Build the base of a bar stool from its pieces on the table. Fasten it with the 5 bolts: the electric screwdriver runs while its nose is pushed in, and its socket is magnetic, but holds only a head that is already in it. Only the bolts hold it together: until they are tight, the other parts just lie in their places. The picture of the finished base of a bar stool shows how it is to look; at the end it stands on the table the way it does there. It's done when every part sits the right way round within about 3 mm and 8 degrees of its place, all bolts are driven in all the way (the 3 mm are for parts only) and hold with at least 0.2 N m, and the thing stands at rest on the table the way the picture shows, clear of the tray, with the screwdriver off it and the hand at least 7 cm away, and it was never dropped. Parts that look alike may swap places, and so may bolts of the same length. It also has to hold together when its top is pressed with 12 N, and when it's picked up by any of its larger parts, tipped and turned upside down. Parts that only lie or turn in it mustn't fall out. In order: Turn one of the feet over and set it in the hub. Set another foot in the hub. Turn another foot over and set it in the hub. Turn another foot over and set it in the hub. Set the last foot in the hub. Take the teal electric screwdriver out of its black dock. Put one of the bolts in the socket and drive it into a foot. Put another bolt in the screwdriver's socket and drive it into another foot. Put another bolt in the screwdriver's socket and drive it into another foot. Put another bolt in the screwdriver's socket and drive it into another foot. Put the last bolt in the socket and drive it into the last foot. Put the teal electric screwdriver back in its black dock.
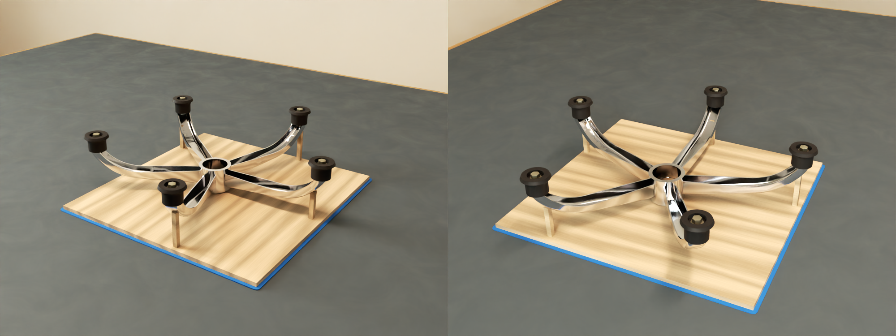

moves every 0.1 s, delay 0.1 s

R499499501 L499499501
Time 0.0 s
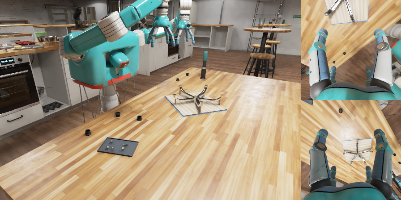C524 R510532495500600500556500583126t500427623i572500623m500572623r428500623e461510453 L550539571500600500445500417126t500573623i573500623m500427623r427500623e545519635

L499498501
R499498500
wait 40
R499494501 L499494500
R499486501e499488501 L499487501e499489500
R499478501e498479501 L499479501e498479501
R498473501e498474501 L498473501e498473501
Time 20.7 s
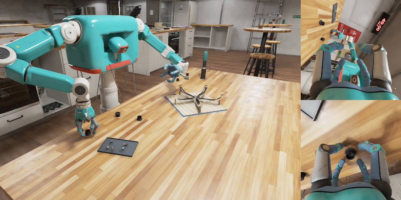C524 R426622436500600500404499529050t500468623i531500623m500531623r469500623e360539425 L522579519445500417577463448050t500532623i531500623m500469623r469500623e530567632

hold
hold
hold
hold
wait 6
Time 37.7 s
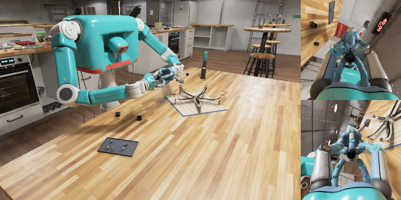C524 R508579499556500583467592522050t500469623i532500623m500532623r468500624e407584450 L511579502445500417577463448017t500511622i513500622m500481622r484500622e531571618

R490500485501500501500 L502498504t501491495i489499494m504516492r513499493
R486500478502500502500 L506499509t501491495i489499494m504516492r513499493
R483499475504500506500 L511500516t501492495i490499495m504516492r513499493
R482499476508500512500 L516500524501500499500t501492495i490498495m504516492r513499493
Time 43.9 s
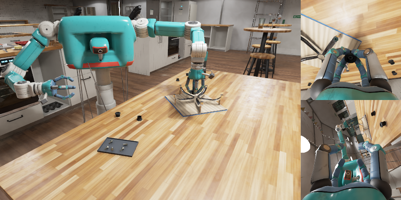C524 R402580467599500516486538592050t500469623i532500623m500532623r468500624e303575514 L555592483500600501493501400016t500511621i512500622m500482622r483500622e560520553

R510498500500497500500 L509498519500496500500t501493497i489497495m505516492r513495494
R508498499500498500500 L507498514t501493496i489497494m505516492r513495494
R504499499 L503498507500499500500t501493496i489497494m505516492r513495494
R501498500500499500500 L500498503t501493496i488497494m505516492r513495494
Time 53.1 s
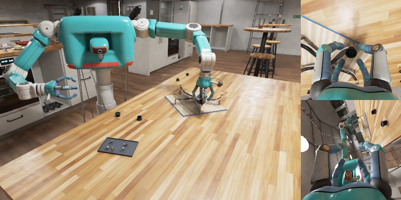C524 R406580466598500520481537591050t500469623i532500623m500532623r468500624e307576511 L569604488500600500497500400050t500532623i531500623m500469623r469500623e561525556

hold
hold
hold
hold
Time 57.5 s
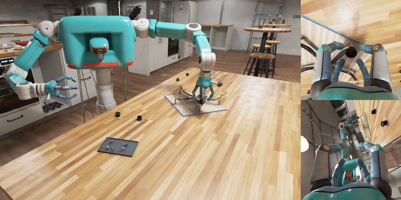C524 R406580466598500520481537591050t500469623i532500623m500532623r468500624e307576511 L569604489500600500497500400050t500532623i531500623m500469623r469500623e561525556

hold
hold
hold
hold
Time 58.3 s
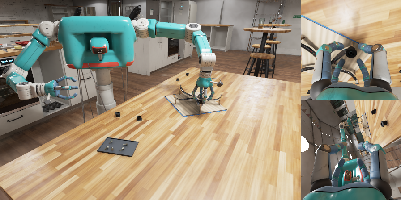C524 R406580466598500520481537591050t500469623i532500623m500532623r468500624e307576511 L569604489500600500497500400050t500532623i531500623m500469623r469500623e561525556

hold
hold
hold
hold
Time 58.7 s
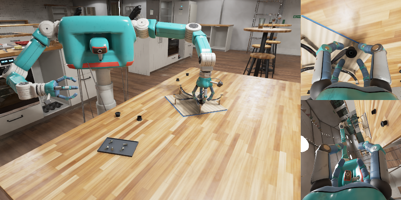C524 R406580466598500520481537591050t500469623i532500623m500532623r468500624e307576511 L569604489500600500497500400050t500532623i531500623m500469623r469500623e561525556

hold
hold
hold
hold
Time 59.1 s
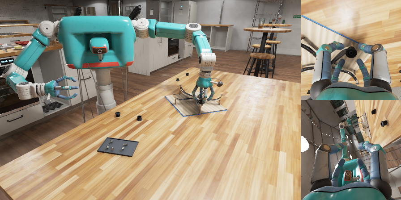C524 R406580466598500520481537591050t500469623i532500623m500532623r468500624e307576511 L569604489500600500497500400050t500532623i531500623m500469623r469500623e561525556

hold
hold
hold
hold
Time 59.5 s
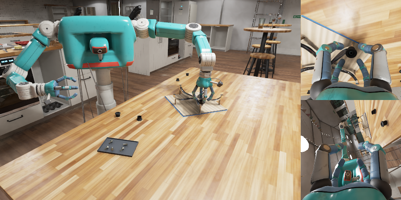C524 R406580466598500520481537591050t500469623i532500623m500532623r468500624e307576511 L569604489500600500497500400050t500532623i531500623m500469623r469500623e561525556

hold
hold
hold
hold
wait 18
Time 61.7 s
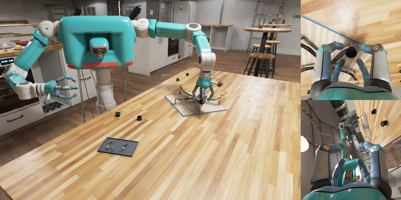C524 R406580466598500520481537591050t500469623i532500623m500532623r468500624e307576511 L569604489500600500497500400050t500532623i531500623m500469623r469500623e561525556

L499495500
L497491500501501500500
L489486499500502500500
L479482498500503500500
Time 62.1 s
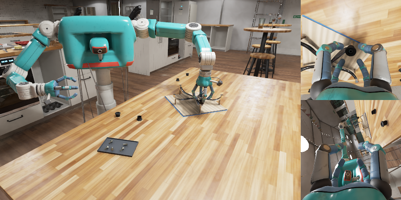C524 R406580466598500520481537591050t500469623i532500623m500532623r468500624e307576511 L568602488500600501497501400050t500532623i531500623m500469623r469500623e561524556

L468482498500504500500
L459486497500506500500
L452490498500506500500
L448492498500506500500
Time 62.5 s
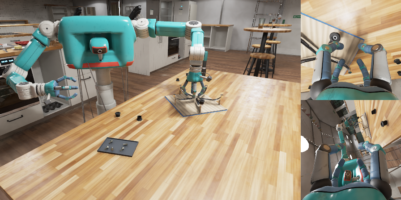C524 R406580466598500520481537591050t500469623i532500623m500532623r468500624e307576511 L552596487501600500489500401050t500532623i531500623m500469623r469500623e561521556

L447496498500506501500
L447499498500506501500
L449501498501506500500
L450501499501505500500
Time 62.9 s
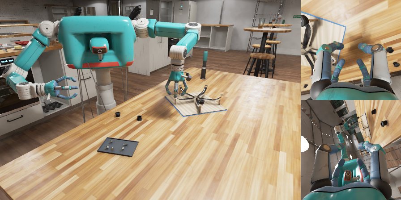C524 R406580466598500520481537591050t500469623i532500623m500532623r468500624e307576511 L529595486500600500480500402050t500532623i531500623m500469623r469500623e560523550

L449500498500505500500
L449500496500505500500e485509472
L448501495500505501500
L447502496500505500500
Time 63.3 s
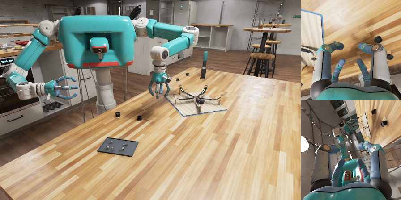C524 R406580466598500520482537591050t500469623i532500623m500532623r468500624e307575511 L507596484501600501473501404050t500532623i531500623m500469623r469500623e554528539

L446503497500506500500
L447502497500506500500
L449503498500505500500
L450505500500505501500
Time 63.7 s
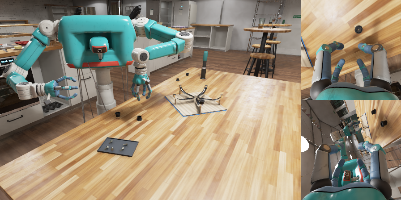C524 R406580466598500520481537591050t500469623i532500623m500532623r468500624e307575511 L483598482501600501464501407050t500532623i531500623m500469623r469500623e543534525

L452508500500506501500
L455511499500506500500
L462513498500505500500
L469515498500505500500
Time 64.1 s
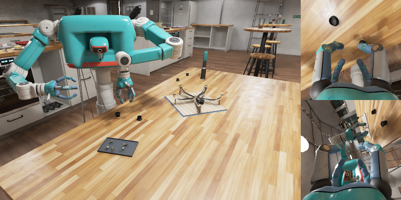C524 R406580466598500520481537591050t500469623i532500623m500532623r468500624e307575511 L463603482500600501457501410050t500532623i531500623m500469623r469500623e529540514

L479514499
L488511500499501500500
L494506500
hold
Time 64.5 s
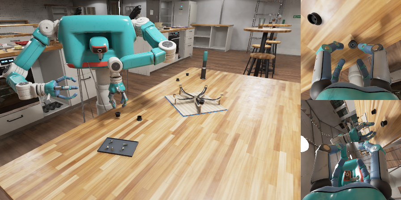C524 R406580466598500520481537591050t500469623i532500623m500532623r468500624e307575511 L454609481501600501453501412050t500532623i531500623m500469623r469500623e520544510

hold
hold
hold
hold
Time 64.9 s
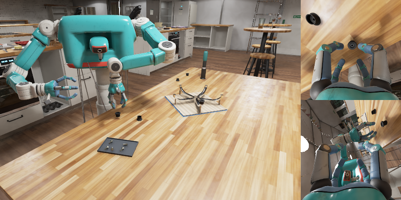C524 R406580466598500520481537591050t500469623i532500623m500532623r468500624e307575511 L454609481501600501453501412050t500532623i531500623m500469623r469500623e519545510

hold
hold
hold
hold
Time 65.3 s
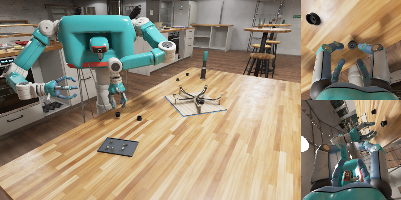C524 R406580466598500520481537591050t500469623i532500623m500532623r468500624e307575511 L454609481500600501453501412050t500532623i531500623m500469623r469500623e519545510

hold
hold
L500501500
L500505499
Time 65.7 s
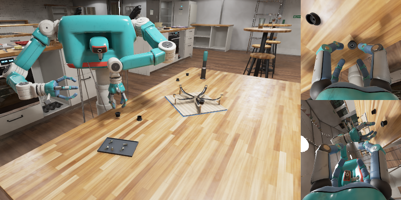C524 R406580466598500520481537591050t500469623i532500623m500532623r468500624e307575511 L454610481500600501453501412050t500532623i531500623m500469623r469500623e519545510

L499512498
L499518496
L499520497
L499519500
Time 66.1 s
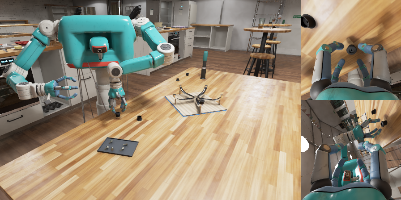C524 R406580466598500520481537591050t500469623i532500623m500532623r468500624e307575511 L454616479501600501453501412050t500532623i531500623m500469623r469500623e518548510

L500515502
L500510501
L500504501
hold
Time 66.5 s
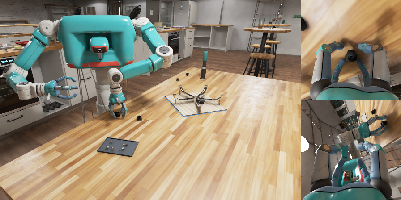C524 R406580466598500520481537591050t500469623i532500623m500532623r468500624e307575511 L454623480501600501453501412050t500532623i531500623m500469623r469500623e516551511

hold
hold
hold
hold
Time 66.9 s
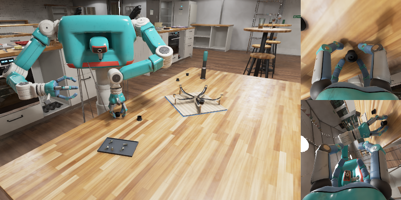C524 R406580466598500520481537591050t500469623i532500623m500532623r468500624e307575511 L454623480501600501453501412050t500532623i531500623m500469623r469500623e516552511

hold
hold
hold
hold
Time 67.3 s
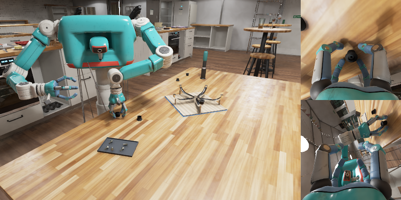C524 R406580466598500520481537591050t500469623i532500623m500532623r468500624e307575511 L454623480500600501453501412050t500532623i531500623m500469623r469500623e516552512

hold
hold
hold
hold
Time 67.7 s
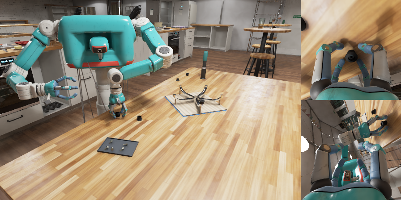C524 R406580466598500520481537591050t500469623i532500623m500532623r468500624e307575511 L454623480500600501453501412050t500532623i531500623m500469623r469500623e516552511

hold
hold
hold
hold
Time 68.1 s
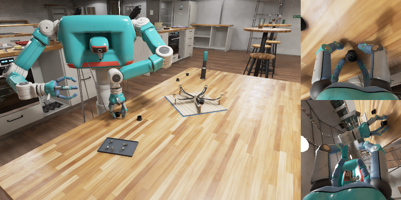C524 R406580466598500520481537591050t500469623i532500623m500532623r468500624e307575511 L454623480501600501453501412050t500532623i531500623m500469623r469500623e516552511

hold
hold
Lt500499500i499500500
Lt500495500i495500500m500504500r504500500
hold
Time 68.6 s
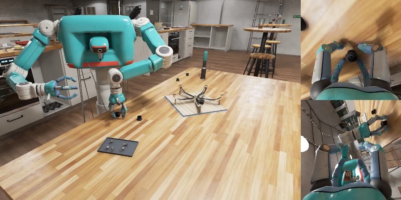C524 R406580466598500520481537591050t500469623i532500623m500532623r468500624e307575511 L454623480500600501453501412050t500532623i531500623m500469623r469500623e516552511

Lt500495500i495500500m500504500r504500500
Lt500495500i495500500m500504500r504500500
Lt500495500i495500500m500504500r504500500
Lt500495500i495500500m500504500r504500500
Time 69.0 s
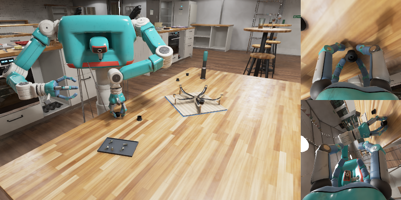C524 R406580466598500520481537591050t500469623i532500623m500532623r468500624e307575511 L454623480500600501453501412039t500526623i526500623m500473623r473500623e516552511

Lt500495500i495500500m500504500r504500500
Lt500495500i495500500m500504500r504500500
Lt500495500i495500500m500504500r504500500
Lt500495500i495500500m500505500r505500500
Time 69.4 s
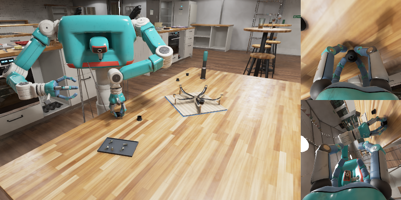C524 R406580466598500520481537591050t500469623i532500623m500532623r468500624e307575511 L454623480500600501453501412029t500519623i520500623m500477623r477500623e516552511

Lt500495500i495500500m500505500r505500500
Lt500495500i495500500m500505500r505500500
L501496501t500500499i495500500m500500499r500500499
L502491501t500498499i498500499m500503499r503500499
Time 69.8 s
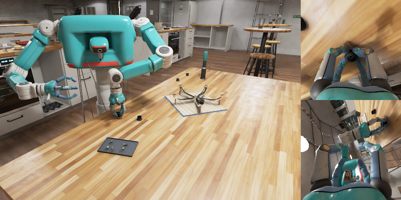C524 R406580466598500520481537591050t500469623i532500623m500532623r468500624e307575511 L454623480500600501453501412021t500515624i516500623m500480624r481500624e516552511

L509484502t500493497i492500496m500510496r509500496
L518478504t500489495i487500492m500516493r515500493
L528476508500499500500t500488494i484500491m500518491r518500491
L538477511500498500500e537481514
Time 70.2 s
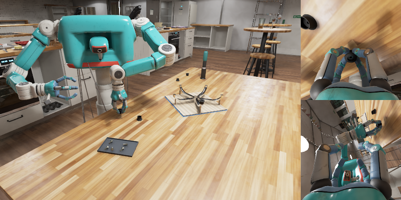C524 R406580466598500520481537591050t500469623i532500623m500532623r468500624e307575511 L458617480500600500453501412019t500513623i514500623m500481623r482500623e521548512

L545480512500498500500
L548484512500498500500
L549487513501498500500
L550490514501498500500
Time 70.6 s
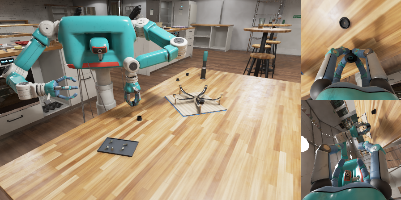C524 R406580466598500520481537591050t500469623i532500623m500532623r468500624e307576511 L477609485500600500456500410018t500513623i513500622m500482623r482500623e538540521

L550490514500498500500
L550490514
L550490514500499500500m499517492
L549490514500498500500m499517492
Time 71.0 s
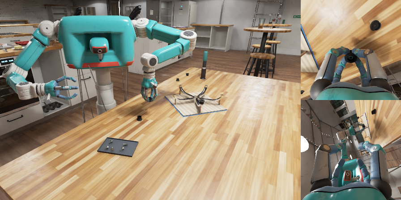C524 R406580466598500520481537591050t500469623i532500623m500532623r468500624e307575511 L499605491500600500458500409018t500513623i513500622m500482623r482500623e552532536

L549491515m499517492
L551492513500499500500m499517492
L552493511500498500500i486500493m499517492
L551493510m499517492
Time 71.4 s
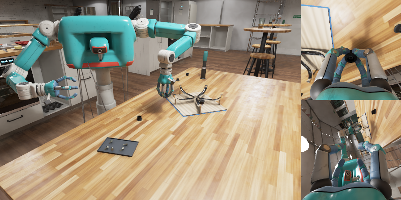C524 R406580466598500520481537591050t500469623i532500623m500532623r468500624e307575511 L521602497500600500460500408018t500513623i513500622m500482623r482500623e560524553

L550493511500498500500m499517492
L551494513m499517492r517499492e504481524
Re500501500 L551494514500499499500m499517492r517499492
R500499501 L551494514500498499500i486499492m499517491
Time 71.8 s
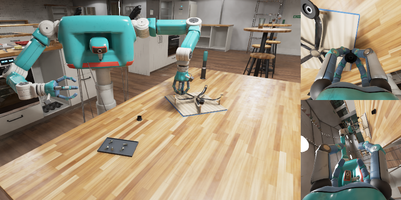C524 R406580466598500520482537591050t500469623i532500623m500532623r468500624e307575511 L544600502499600500463500407018t500513623i513500622m500482623r482500623e563516565

L549495514500498500500i486499492m499518491
L549494513i486499492m498518491
L549496515500498500500i486499493m498517492r517499492
L550495515i486499493m498517492r517499492
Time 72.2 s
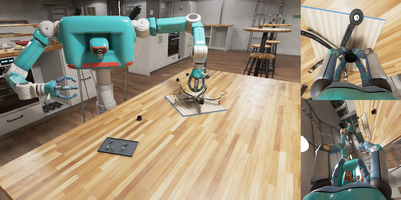C524 R406580467598500520481537591050t500469623i532500623m500532623r468500624e307576511 L566598508500600500465500406017t500513623i513500622m500482623r482500623e564512573

L550496515500498500500i486499493m498517492r517499492
L549497515i486499492m498518491r517499491
L545500512500498499500i486499492m498518491r517499491
L537505508i486499492m498518491r517499491e500509491
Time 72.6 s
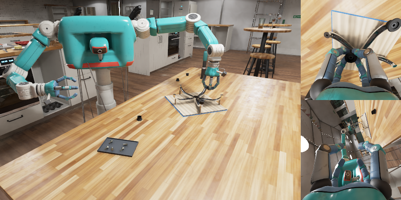C524 R406580467598500520481537591050t500469623i532500623m500532623r468500624e307576511 L588597515499600500468500405017t500513623i513500622m500482623r482500623e564512575

Re500500500 L527507505i486499493m498518491r517499492
L517505503i486499493m498518491r517499492
L509503503i486499493m498518491r517499492
Li486499492m498518491r517499491
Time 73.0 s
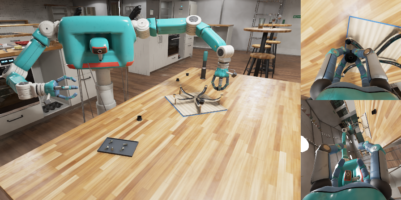C524 R406580466598500520482537591050t500469623i532500623m500532623r468500624e307576511 L601600517500600500469500405017t500513623i513500622m500482623r482500623e564515571

Li486499492m498518491r517499491
Li486499492m498518491r517499491
Li487499493m498518491r517499492
Li487499493m497518491r517499492
Li487499493m497518491r517499492
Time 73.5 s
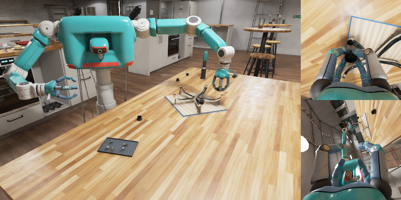C524 R406580467598500520481537591050t500469623i532500623m500532623r468500624e307576511 L601601517500600501469501405017t500513623i513500622m500482623r482500623e564516571

Li487499493m497518491r517499491
Li487499493m497518491r518499491
Li487498493m497518491r518499491
Li487498493m497518491r517498492
Lt499491495i487498493m497518491r517498492
Lt499491495i487498493m497518491r517498492
Lt499491495i487498493m497518491r518498491
Lt499491495i487498493m497518491r518498491
Lt499491495i487498493m497518491r518498491
Lt499491495i487498493m497518490r517498491
Lt499491495i487498493m497518490r517498491
L501499500t499491495i487498493m497518491r517498491
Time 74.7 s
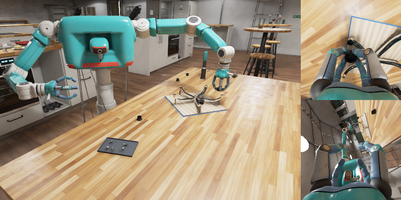C524 R406580467598500520481537591050t500469623i532500623m500532623r468500624e307576511 L601601517500600501469501405017t500513622i513500622m500482623r482500623e564516571

L501499498t499491495i487498493m497517491r517498491
L501500497t499491495i487498493m497517491r517498491
L502501496t499491495i487498493m497517491r517498491
L502501496i487498493m497517491r517498491
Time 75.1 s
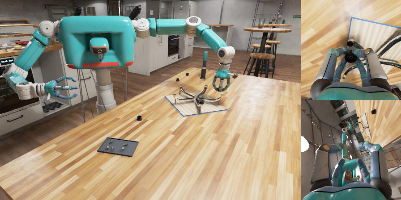C524 R406580467598500520481537591050t500469623i532500623m500532623r468500624e307576511 L602601516500600501469501405017t500513622i513500622m500482623r482500623e564516570

L502501496i487498493m497517491r517498491
L503501497i488498493m497517491r517498491
L503500497i488498493m497517491r517498491
L502501496t499491496i487498494m497517492r517498492
